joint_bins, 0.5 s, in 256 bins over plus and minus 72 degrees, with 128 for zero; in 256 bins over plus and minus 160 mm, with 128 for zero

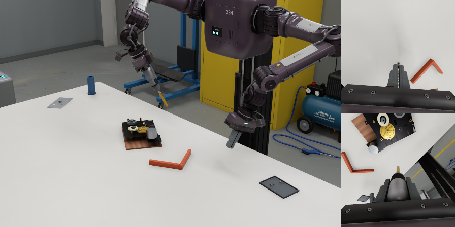R joints 112 13 -120 72 -72 54 19, 504 -43 262, -37 25 -90, -76 -64 13, 35. L joints 78 84 -105 114 -43 -9 3, 436 325 83, 32 -22 -92, 87 -31 37, 2. Torso joints 740. Base. Camera 1560 1256 842, -61 -69 -40, -75 67 -1

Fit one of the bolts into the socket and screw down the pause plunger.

127 128 128 128 129 128 128 0 118 117 122 144 160 105 68 0 130 128 128 128
